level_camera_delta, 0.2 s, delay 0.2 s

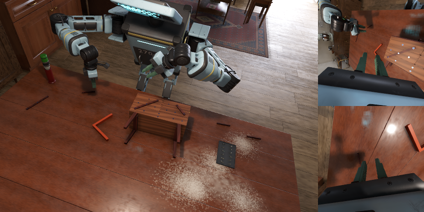R -298 892 986, -1 100 0, 33 0 -95, 26. L 6 668 841, -68 70 21, 67 71 -21, 24. Base. Camera 1019, 7 73 69, 100 -9 0

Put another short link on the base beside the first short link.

R453557544500511500500 L500498499499500498500
